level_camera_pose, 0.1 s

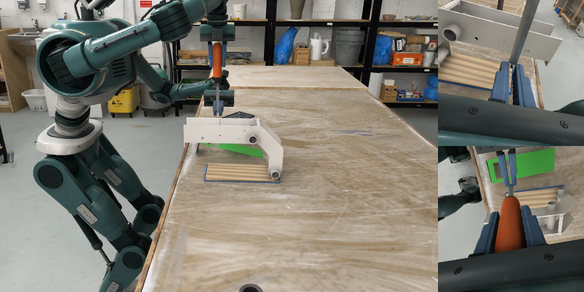R -5 225 1231, 1 100 0, 100 -1 4, 29. L -3 395 1241, -4 24 -97, -100 0 4, 7. Base. Camera 560, 0 39 92, 100 0 0
R499556558501600500600499504029 L499599560496524403400500504007 B500500500

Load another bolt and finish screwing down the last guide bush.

R499553557501600500600499499000 L499599561496524403400500504009
